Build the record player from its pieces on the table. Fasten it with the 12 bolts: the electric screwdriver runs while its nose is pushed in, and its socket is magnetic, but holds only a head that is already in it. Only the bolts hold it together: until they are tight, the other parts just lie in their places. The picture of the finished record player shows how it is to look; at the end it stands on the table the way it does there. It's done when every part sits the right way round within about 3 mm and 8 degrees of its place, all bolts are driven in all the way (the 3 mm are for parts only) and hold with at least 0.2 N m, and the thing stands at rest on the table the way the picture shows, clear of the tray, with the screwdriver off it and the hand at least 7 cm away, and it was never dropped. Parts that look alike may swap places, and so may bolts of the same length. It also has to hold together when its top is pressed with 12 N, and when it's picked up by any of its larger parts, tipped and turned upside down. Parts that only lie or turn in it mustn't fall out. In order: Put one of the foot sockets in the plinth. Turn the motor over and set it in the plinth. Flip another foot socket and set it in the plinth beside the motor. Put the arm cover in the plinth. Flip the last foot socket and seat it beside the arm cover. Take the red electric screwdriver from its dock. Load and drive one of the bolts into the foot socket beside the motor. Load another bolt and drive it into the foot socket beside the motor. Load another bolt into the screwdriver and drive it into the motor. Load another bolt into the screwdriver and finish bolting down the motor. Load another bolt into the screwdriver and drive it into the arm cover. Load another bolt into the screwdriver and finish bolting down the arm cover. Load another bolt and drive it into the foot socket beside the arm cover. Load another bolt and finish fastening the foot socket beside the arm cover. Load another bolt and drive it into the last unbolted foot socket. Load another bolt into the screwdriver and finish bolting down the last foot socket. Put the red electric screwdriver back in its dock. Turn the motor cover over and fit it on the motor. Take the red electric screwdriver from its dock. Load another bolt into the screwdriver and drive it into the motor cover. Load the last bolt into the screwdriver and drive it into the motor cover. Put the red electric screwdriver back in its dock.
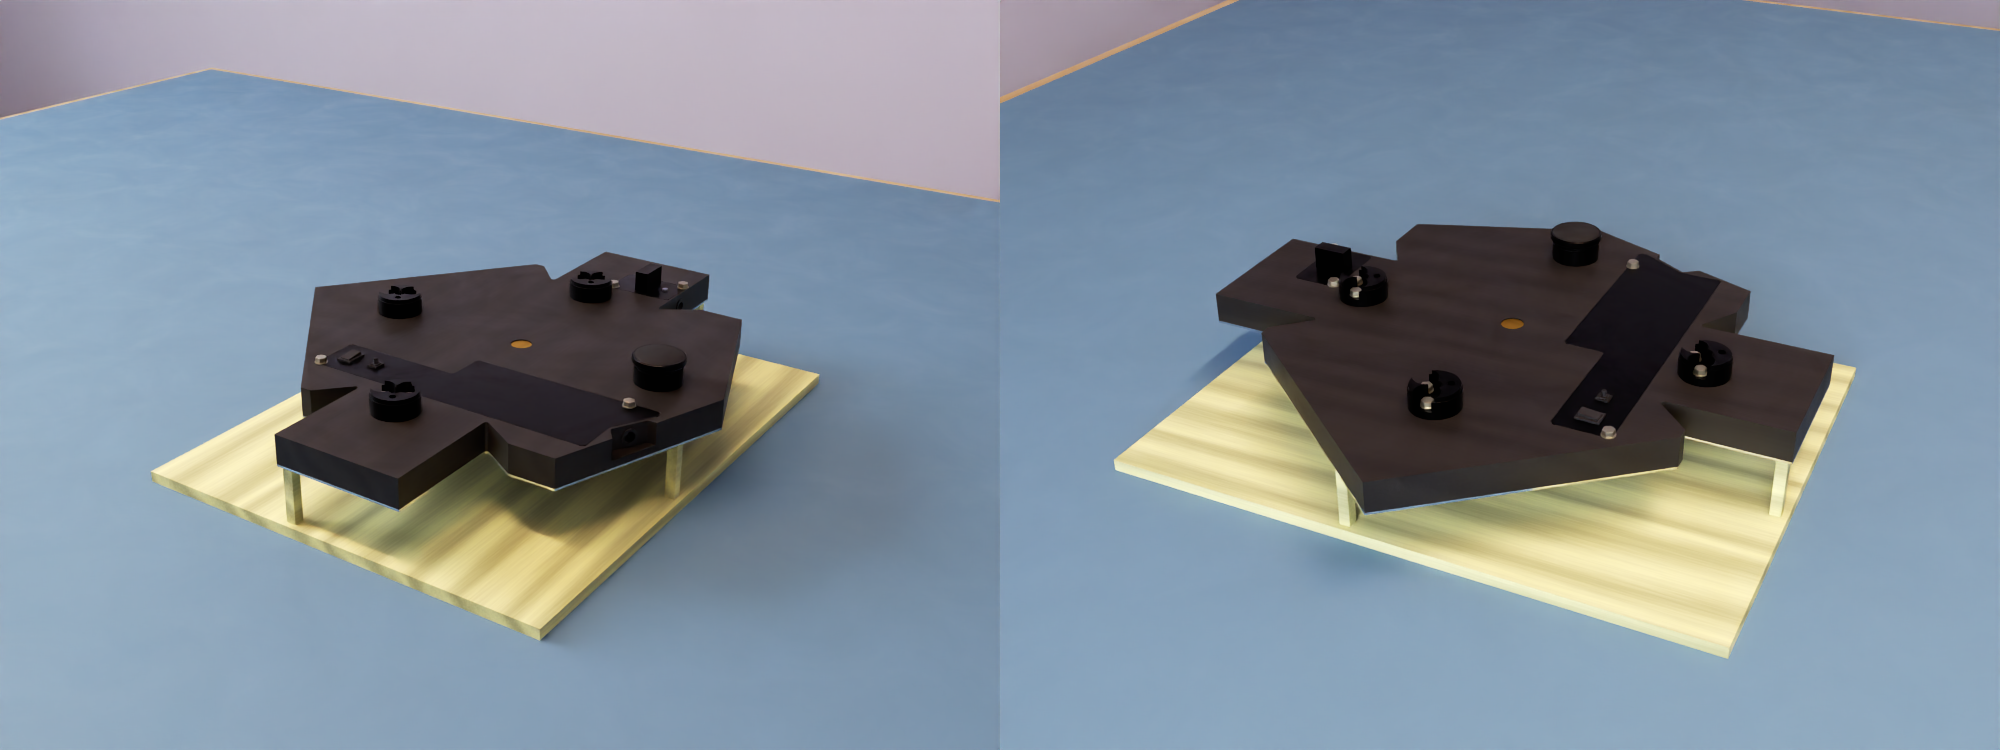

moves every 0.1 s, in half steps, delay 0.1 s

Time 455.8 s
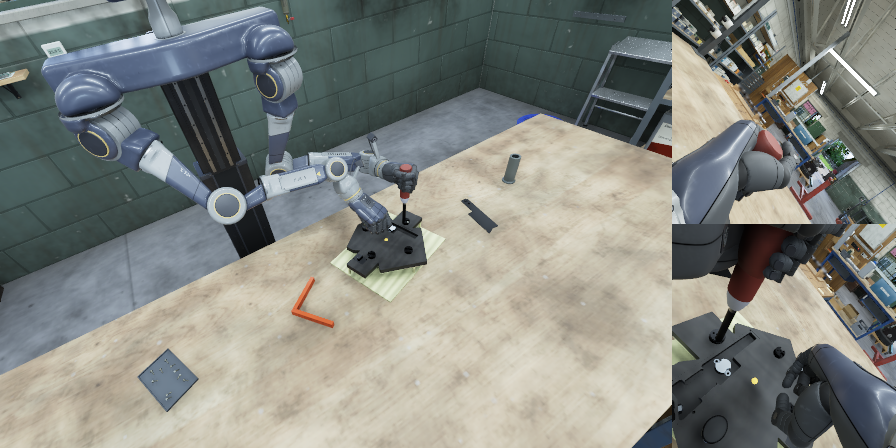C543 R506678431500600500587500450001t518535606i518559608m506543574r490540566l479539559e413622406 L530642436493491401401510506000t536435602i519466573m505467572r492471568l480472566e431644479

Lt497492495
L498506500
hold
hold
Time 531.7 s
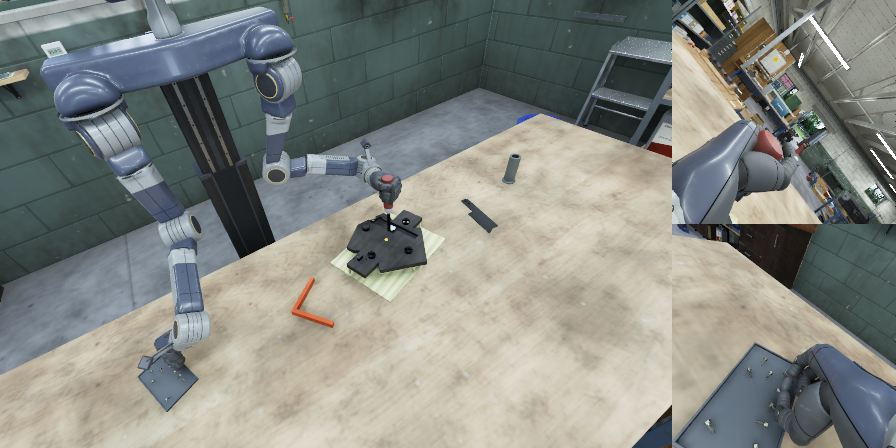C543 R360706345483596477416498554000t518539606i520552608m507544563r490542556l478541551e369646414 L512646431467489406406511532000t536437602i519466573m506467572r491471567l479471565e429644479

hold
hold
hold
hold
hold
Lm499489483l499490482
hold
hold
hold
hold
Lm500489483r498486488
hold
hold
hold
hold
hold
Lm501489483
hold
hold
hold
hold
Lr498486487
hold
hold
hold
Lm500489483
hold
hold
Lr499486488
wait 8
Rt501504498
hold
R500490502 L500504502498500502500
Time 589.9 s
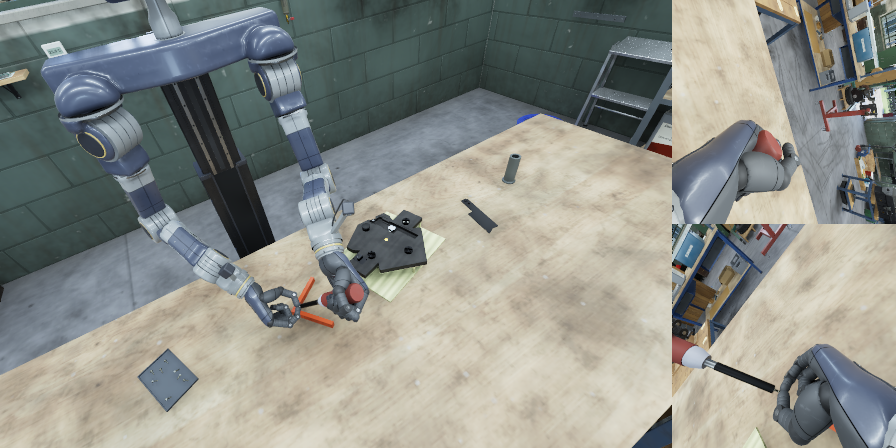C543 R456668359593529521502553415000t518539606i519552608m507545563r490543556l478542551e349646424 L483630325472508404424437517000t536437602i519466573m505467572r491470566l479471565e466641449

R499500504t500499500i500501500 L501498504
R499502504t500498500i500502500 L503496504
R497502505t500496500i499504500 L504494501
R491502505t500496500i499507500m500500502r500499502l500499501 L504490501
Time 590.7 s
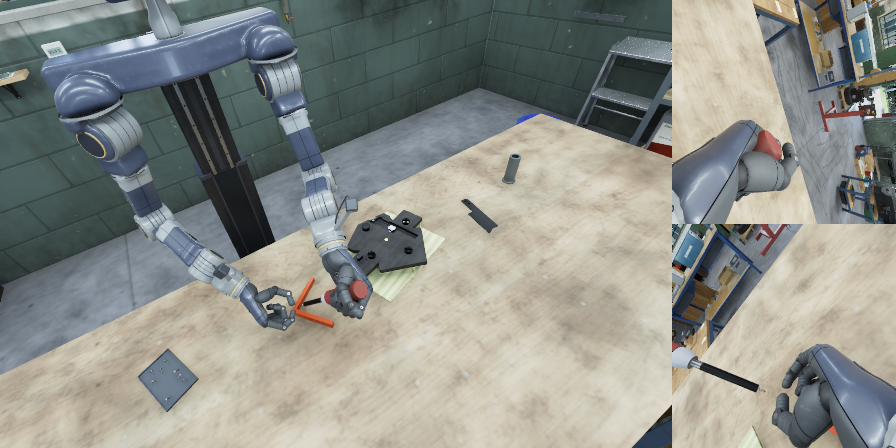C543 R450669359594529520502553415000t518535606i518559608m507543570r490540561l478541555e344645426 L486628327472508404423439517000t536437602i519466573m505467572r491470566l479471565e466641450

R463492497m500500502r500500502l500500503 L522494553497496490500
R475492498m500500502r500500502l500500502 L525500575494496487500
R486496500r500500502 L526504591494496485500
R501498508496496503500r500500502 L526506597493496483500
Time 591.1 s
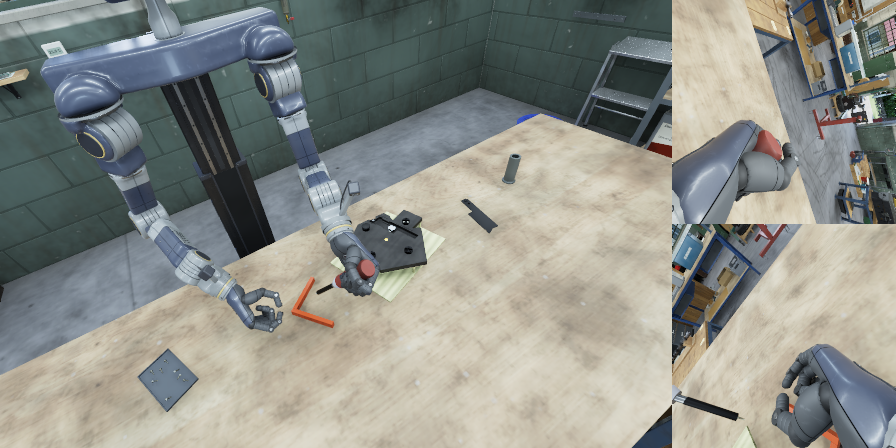C543 R444668359593529521502553415000t518535606i518559608m507543573r490540564l479540558e340644428 L491629342476506403417447517000t536437602i519466573m505467572r491470566l479471565e460646463

R512500514493492505500r500500502 L528504595493494483500
R526502528485484510500l500500501 L528500595493494483500
R536506541478476515500 L528496597493496483500
R549508556473470520500 L531498599493496483500
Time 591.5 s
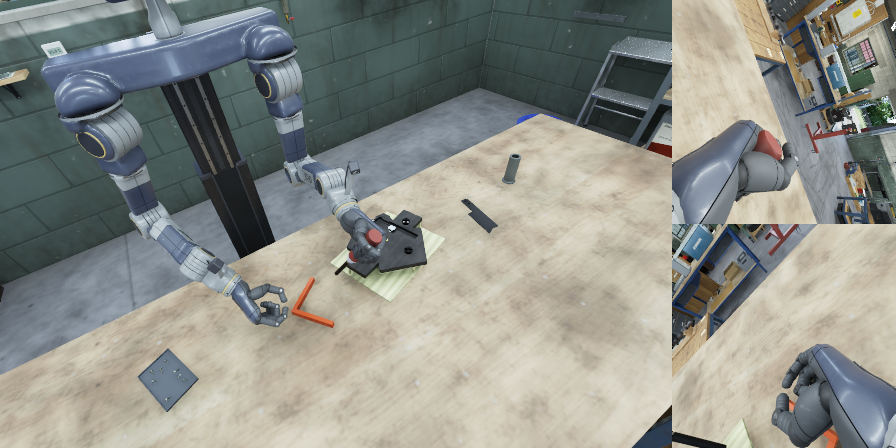C543 R449669364588538528509544410000t518535606i518559608m507543574r490540565l479539559e342645426 L498629363480504402410460517000t536437602i519466573m505467572r491470566l479471565e445647479

R556512566467464525500 L533502598493494481500
R559510572464460528500 L532506596493494481500
R560508576464460528500 L530506595491496483500
R564510577464460528500 L528502593491496483500e454480531
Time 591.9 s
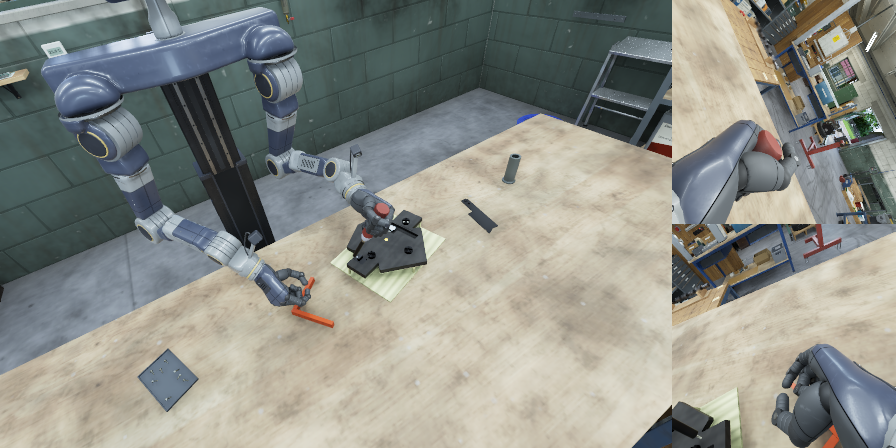C543 R461672380568563537529523407000t518535606i518559608m507543574r490540565l478539560e349646423 L505630384485500401405473514000t536437602i519466573m505467572r491470566l479471565e431643489

R567510581464460528500 L526500591493496481500
R567510581463460526500 L524500594493496481500
R565510581463460526500 L523502598493496481500
R563510582464460528500 L524502595491496481500r499486488l500490482
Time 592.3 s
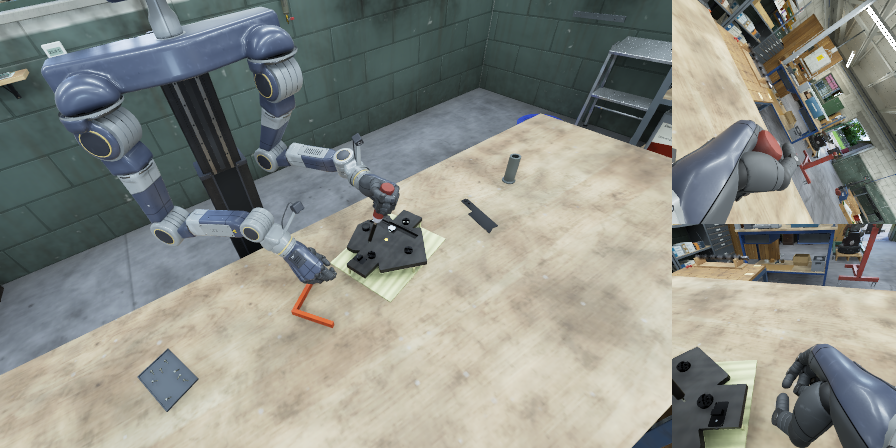C543 R475676398542585533554506416000t518535606i518559608m507543574r490540566l478539560e364647420 L512631405489497401402487512000t536437602i519466573m505467572r491470566l479471565e422639493

R561510582464460528500e582488508 L526500591491496481500
R560512580466460527500 L525500589493496483500
R560514578465460525500 L525502589493496483500
R555512569467464523500 L524508577494496485500r499486489
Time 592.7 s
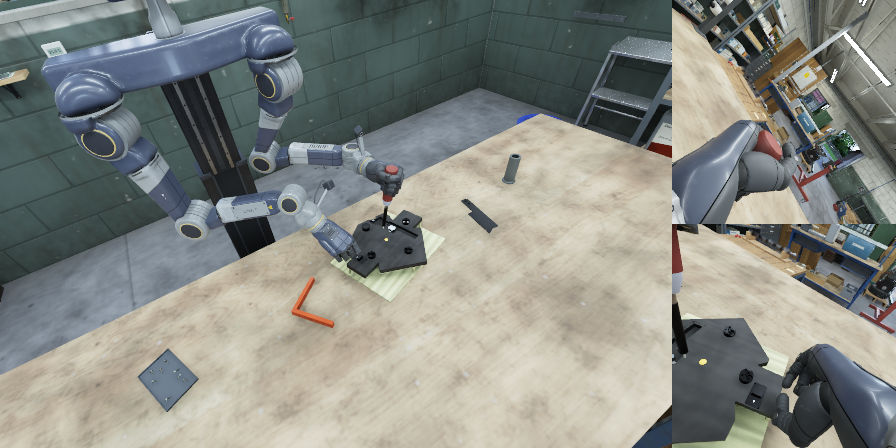C543 R489679415514598517577500436000t518535606i518559608m507543574r490540566l478539560e382643422 L518632425492492401400501508000t536437602i519466573m505467572r491470566l479471565e419639488

R547510560473470520500 L519516562494498487500
R535506545480478515500 L510520541497500490500
R519504532487486508500 L502522524
R506502515494492503500 L498520510500500498500
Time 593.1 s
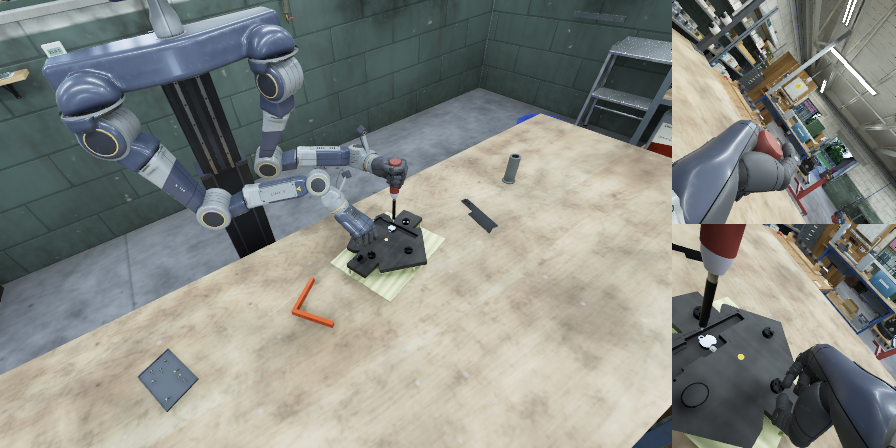C543 R497682425500600501587500450000t518535606i518559608m507543574r490540566l478539560e395637425 L522637436492490401401508507000t536437602i519466573m505467572r491470566l479471565e422641484

L497514505
L496506501
R498498500
hold
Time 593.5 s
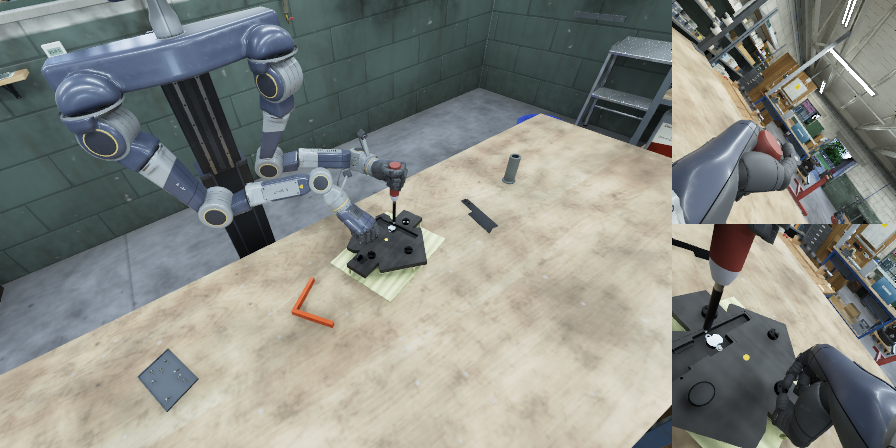C543 R497682425500600501588500452000t518535606i518559608m507543574r490540566l478539560e395637425 L521639436492489401401508507000t536437602i519466573m505467572r491470566l479471565e423641484

hold
hold
Lr498486489
R496498501
hold
Ll500489483
hold
hold
Li503491483
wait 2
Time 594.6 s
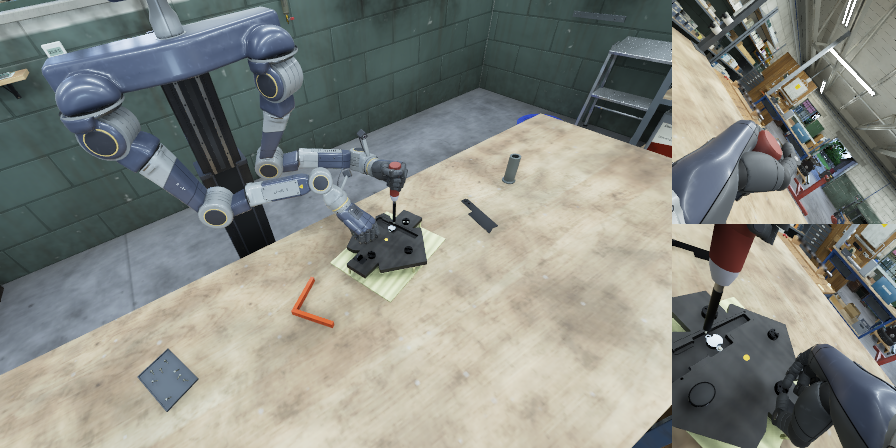C543 R497682425500600501587500452000t518535606i518559608m507543574r490540566l478539560e395637425 L521639436492489401401508507000t536437602i520466573m505467572r491470566l479471565e423641484

Ll500490483
Lr499486488
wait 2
Lr498486488
hold
Li502491483
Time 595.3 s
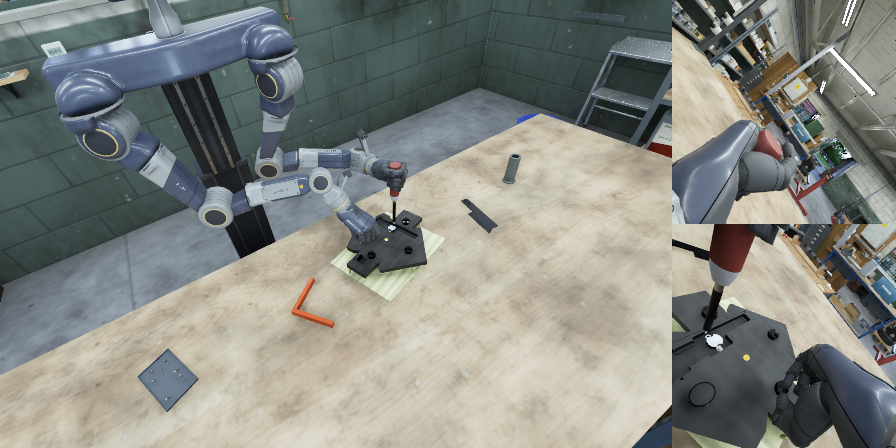C543 R497682425500600501587500452000t518535606i518559608m507543574r490540566l478539560e395637425 L521639436492489401401508507000t536437602i520466573m505467572r491470566l479471565e423641484

hold
hold
hold
hold
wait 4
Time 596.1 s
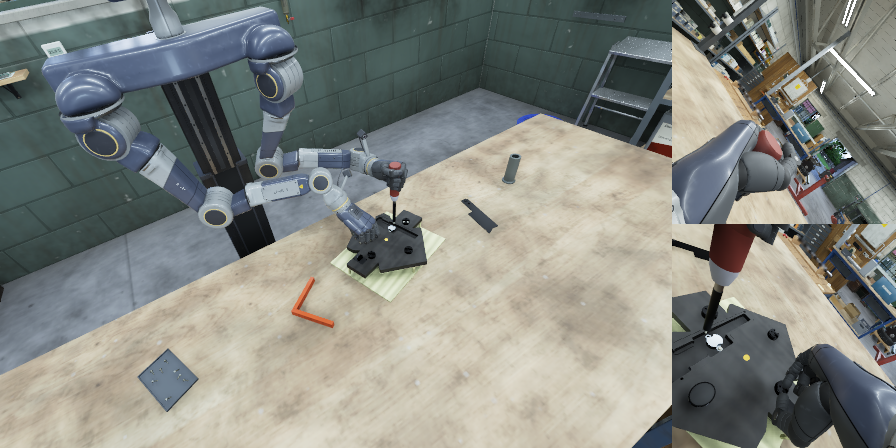C543 R497682425500600501587500452000t518535606i518559608m507543574r490540566l478539560e395637425 L521639436492489401401508507000t536437602i520466573m505467572r491470566l479471565e423641484

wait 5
Ll499490483
hold
hold
L496498499500500498500
L493500497l500490483
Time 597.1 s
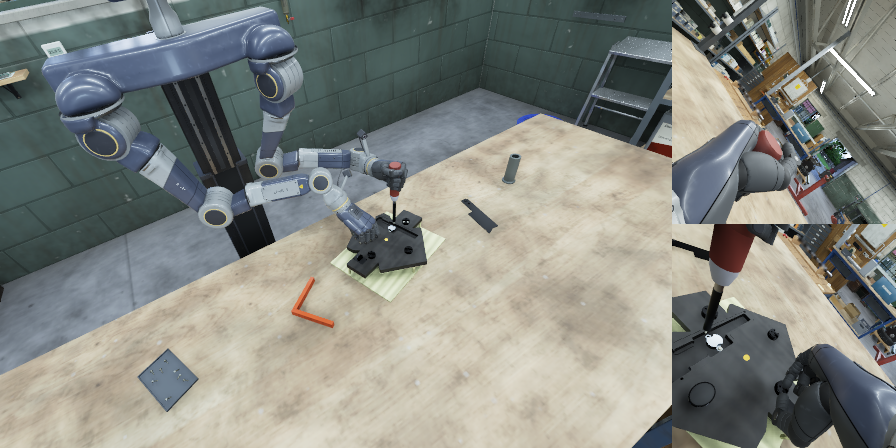C543 R497682425500600501587500452000t518535606i518559608m507543574r490540566l478539560e395637425 L521639436492489401401509507000t536437602i520466573m505467572r491470566l478471565e423641484

L493504497
L496508499
L496510501500500498500
L496506501r499486489
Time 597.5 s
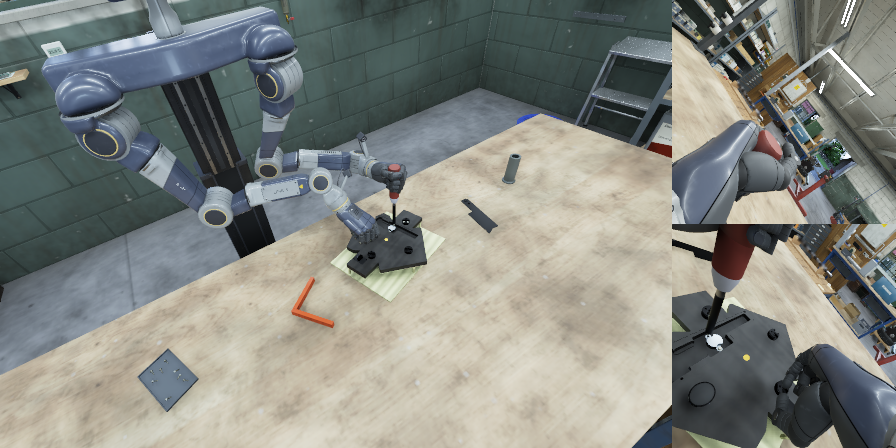C543 R497682425500600501587500452000t518535606i518559608m507543574r490540566l478539560e395637425 L521641435492488401401509507000t536437602i520466573m505467572r491470566l478471565e423641484

L498502500
hold
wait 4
Lr499486488
hold
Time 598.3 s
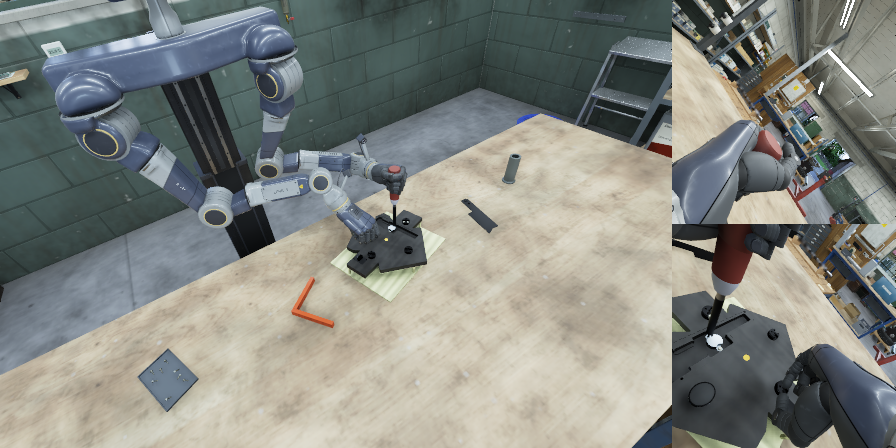C543 R497682425500600501587500452000t518535606i518559608m507543574r490540566l478539560e395637425 L521642435492488401401509507000t536437602i519466573m505467572r491470566l478471565e423641484

hold
hold
hold
Li501491483
hold
hold
Li502491483
Lm501488484r498486489l501490483
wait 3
Ll500490483
L496500501
L496502501m500488484
L496502501
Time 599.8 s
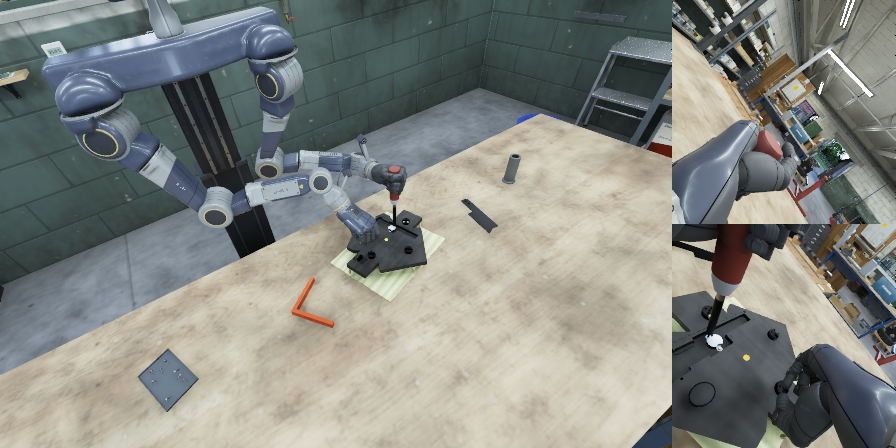C543 R497682425500600501587500452000t518535606i518559608m507543574r490540566l478539560e395637425 L521642435492488401401509507000t536437602i519466573m506467572r491470566l479471565e423641484

hold
L498500498
hold
L496498501
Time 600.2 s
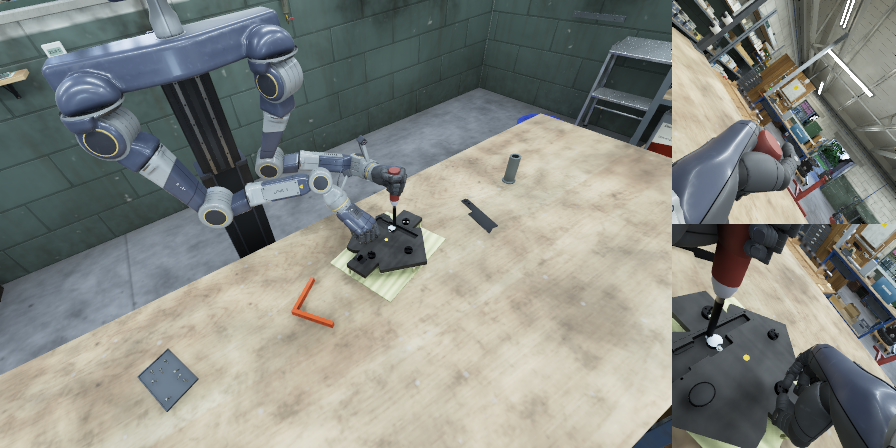C543 R497682425500600501587500452000t518535606i518559608m507543574r490540565l478539560e395637425 L521643435492488401401509507000t536437602i519466573m506467572r491470566l479471565e423641484

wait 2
Li503491483l499490483
hold
Lr499486488
hold
L498496500
Lr498486488l500490483
hold
L496498501i502491483
L496500501
L498500502m500488484
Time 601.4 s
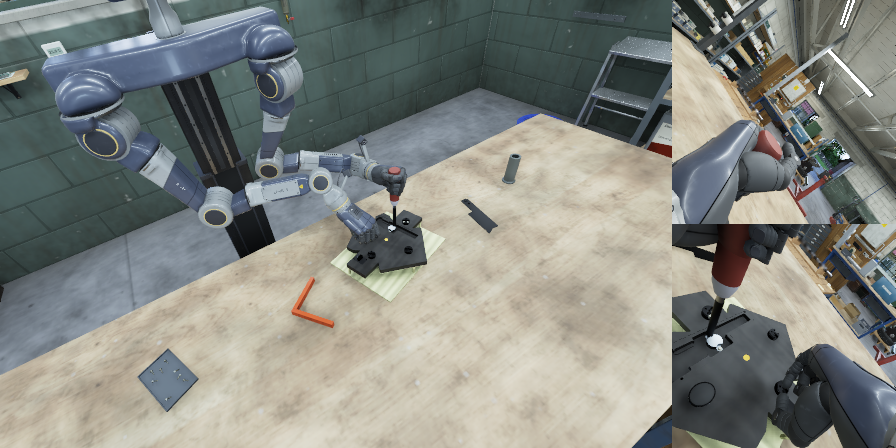C543 R497682425500600501587500452000t518535606i518559608m507543574r490540566l478539560e395637425 L521643435492488401401509507000t536437602i520466573m506467572r491470566l479471565e423641484

L498500502500500500500
L498502500
L498502500500500500500
L498502498
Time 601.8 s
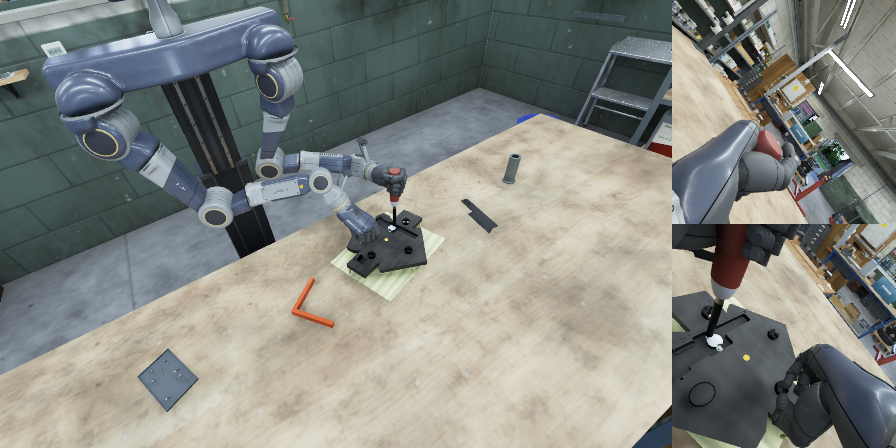C543 R497682425500600501587500452000t518535606i518559608m507543574r490540566l478539560e395637425 L521643435492487401401509507000t536437602i520466573m506467572r491470566l479471565e423641483

L498502500
L496502503
hold
L495502505
L494502503
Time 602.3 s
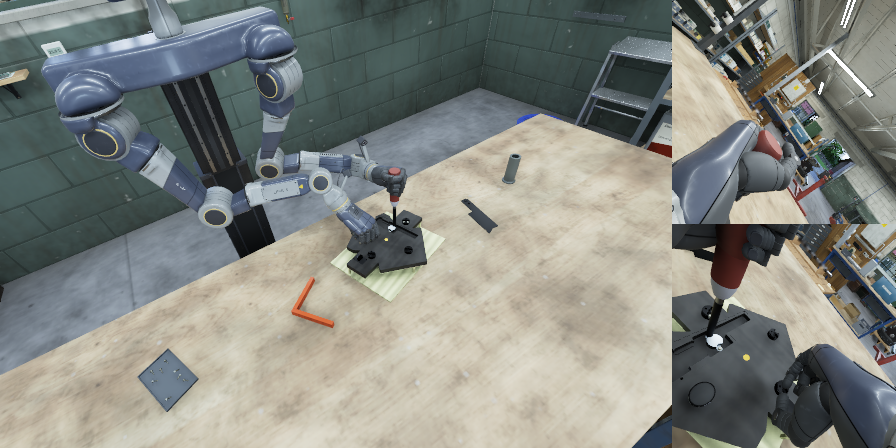C543 R497682425500600501587500452000t518535606i518559608m507543574r490540566l478539560e395637425 L521643435492488401401509507000t536437602i520466573m506467572r491470566l479471565e423641483

L494502501
L496500499
L498500498
hold
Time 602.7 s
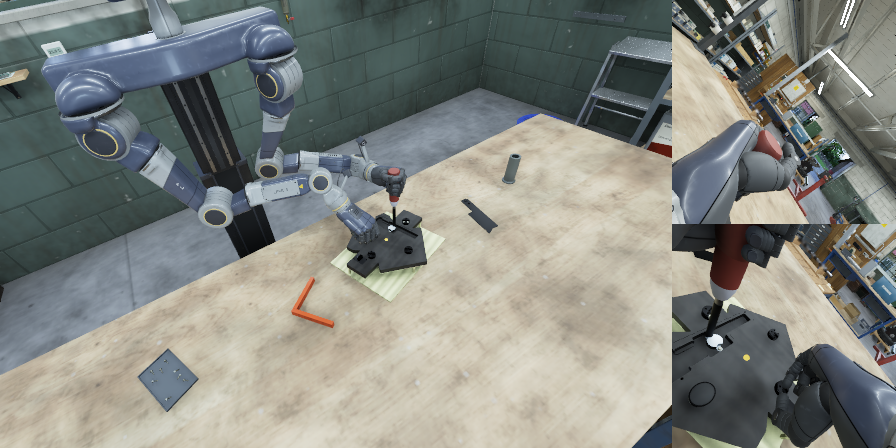C543 R497682425500600501587500452000t518535606i518559608m507543574r490540566l478539560e395637425 L521643435492488401401509507000t536437602i520466573m506467572r491470566l479471565e423641484

L500500500
L500500502
L498500502
hold
Lr499486489
Lm499489484
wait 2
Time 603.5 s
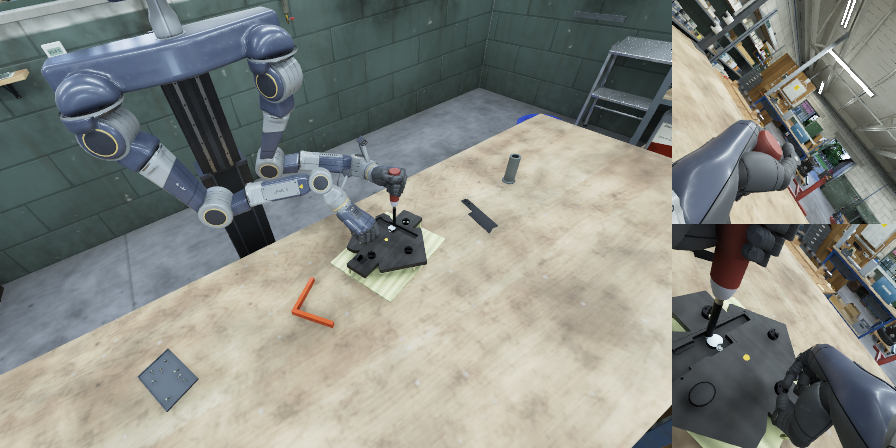C543 R497682425500600501587500452000t518535606i518559608m507543574r490540566l478539560e395637425 L521643435492488401401509507000t536437602i520466573m505467572r491470566l479471565e423641483

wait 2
Lm500489484
hold
Ll501490483
L496504501
L496506501498500500500
Lm501489484
L498504500l500490483
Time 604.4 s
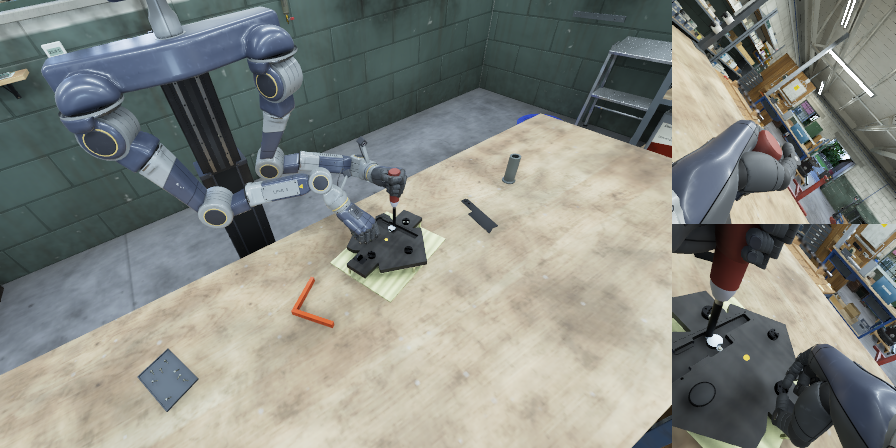C543 R497682425500600501587500452000t518535606i518559608m507543574r490540566l478539560e395637425 L521644435492488401401509507000t536437602i520466573m505467572r491470566l479471565e423641483

L498504500496500501500r498486488
hold
L496504501
L498506500
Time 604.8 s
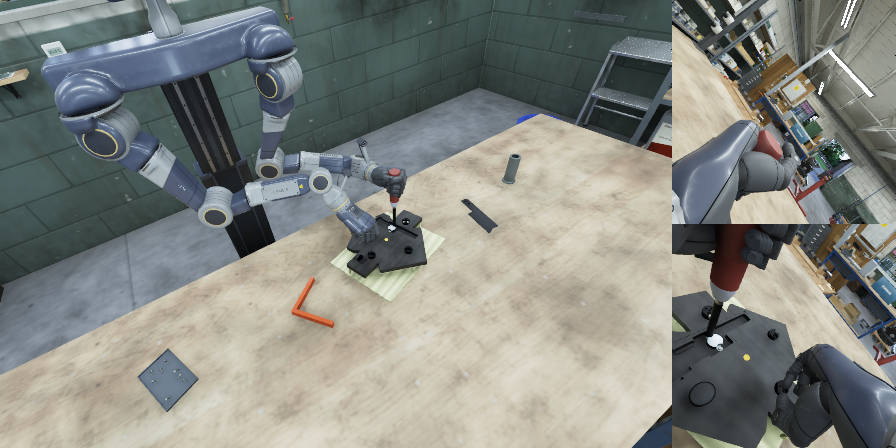C543 R497682425500600501587500452000t518535606i518559608m507543574r490540566l478539560e395637425 L521644435492488401401509507000t536437602i520466573m506467572r491470566l479471565e423641483

hold
hold
Lm500489484l499490483
hold
